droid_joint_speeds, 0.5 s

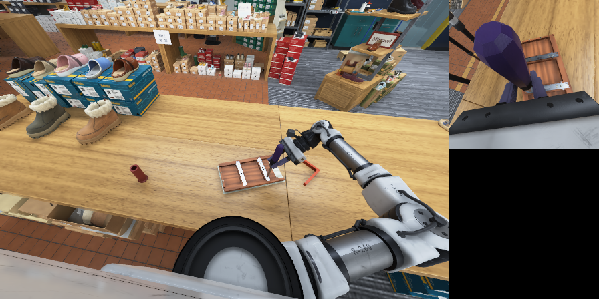R joints 75 88 -100 89 -45 90 76, 652 -136 156, -29 68 -67, 92 39 0, 27. Torso joints 666. Base. Head 9 50. Camera 246 12 694, 64 10 -77, 16 -99 0

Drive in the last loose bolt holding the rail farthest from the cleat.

[0.01, -0.01, -0.01, 0.01, -0.02, -0.02, -0.01, 1.00, 0.000, 0.000, 0.000, 0.000, 0.00, 0.00]
